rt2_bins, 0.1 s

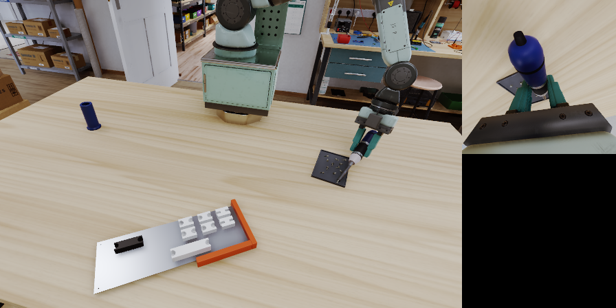R 222 423 814, 28 -17 -94, 51 86 0, 32. Camera 897 161 1247, -77 -16 -61, -23 97 3

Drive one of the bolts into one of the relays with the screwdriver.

0 131 132 128 127 128 119 254
